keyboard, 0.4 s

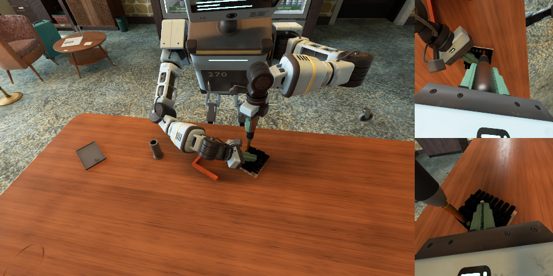R 156 675 483, 86 49 12, 14 -1 -99, 3. L 142 533 534, 0 100 0, 69 0 73, 34. Base. Camera 717, -4 74 67, 100 5 0

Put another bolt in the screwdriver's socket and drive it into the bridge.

R> a1 f1 x3 L> r24 x34
